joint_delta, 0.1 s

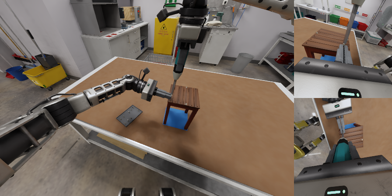R joints 113 30 -90 87 -70 102 -15, 459 -118 369, 1 1 -100, 96 -28 0, 34. L joints 63 16 -75 64 -35 61 -90, 464 -104 211, -29 -94 -17, -96 29 0, 3. Torso joints 412. Base. Head 0 44. Camera 122 0 529, 72 0 -70, 0 -100 0

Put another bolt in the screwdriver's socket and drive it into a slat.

R508499504493506510497467 L500498497496495500497505 B500500500
